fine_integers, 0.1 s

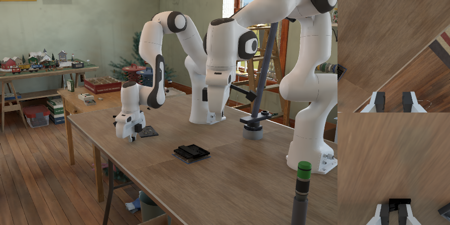R 547 -288 16, 0 0 -100, -88 -47 0, 11. L 558 391 321, 0 0 -100, 74 67 1, 22. Camera 1202 1146 635, -50 -82 -30, -85 52 -2
54706,-28822,1610,-26916,16186,8,1117,55823,39070,32107,12782,28683,90,2215

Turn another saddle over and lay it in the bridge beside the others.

54708,-28821,1810,-26927,16180,6,683,55811,39098,32108,12780,28686,88,2215
